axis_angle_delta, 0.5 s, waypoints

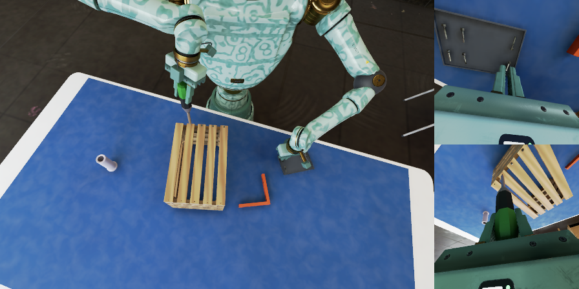R 372 -190 376, 25 -17 -95, 58 82 0, 34. L 433 231 30, 0 0 -100, 21 -98 0, 7. Base. Camera 766 -79 910, -40 0 -92, -4 100 2

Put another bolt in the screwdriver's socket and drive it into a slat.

right position: 0.0 0.0 -0.9; gripper: 2.4
left position: 0.0 -0.1 -1.5; rotation: 0.00 0.01 -1.00 4.2; gripper: 0.9
base: 0.0 0.0 0.0
